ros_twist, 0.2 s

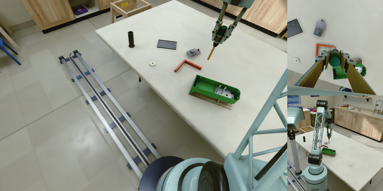R 721 -161 239, -2 1 -100, -59 -81 1, 33. Base. Head 2 57. Camera 51 213 664, 55 2 -84, 4 -100 0

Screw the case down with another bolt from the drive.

twist: {linear: {x: 0.206, y: 0.027, z: -0.042}, angular: {x: 0.00, y: 0.00, z: 0.00}}
gripper: {position: 0.000}
cmd_vel: {linear: {x: 0.000, y: 0.000}, angular: {z: 0.00}}
head: {pan: 0.00, tilt: 0.00}
